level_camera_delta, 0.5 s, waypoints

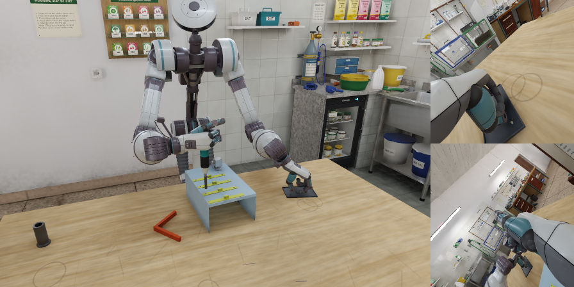R 7 372 1072, 61 -2 79, 79 -2 -61, 0, tips 84 118 98, 32 49 81, 7 49 83. L 397 742 1216, 5 100 -2, -99 5 11, 0, tips 24 -50 133, 28 -66 135, 9 -55 81. Base. Camera 752, 0 37 93, 100 1 0

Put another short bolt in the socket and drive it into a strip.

R502499502499500501500t500500500i500503494m500503492 L500498500t500498499i500502499m500500500 B500500500
